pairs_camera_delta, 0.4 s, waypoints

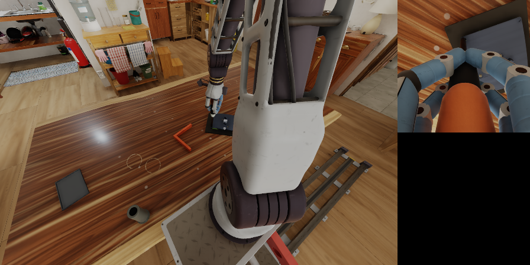R 75 -118 671, 1 64 77, 48 -68 56, 0, tips 20 -4 145, 18 8 146, -18 7 146, -18 -6 146. Base. Head -34 50. Camera 1354, 0 -64 -77

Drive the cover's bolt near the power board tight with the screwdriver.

position x=+0 y=+1 z=+2 rotation rx=-0.2 ry=+0.1 rz=-0.1 thumb thumb_x=-2 thumb_y=+8 thumb_z=-4 index index_x=+0 index_y=-17 index_z=-8 middle middle_x=+0 middle_y=-16 middle_z=-8 ring ring_x=+0 ring_y=+19 ring_z=-9 | base forward=+0 left=+0 turn_left=+0.0 | head pan=+0.7 tilt=+0.0
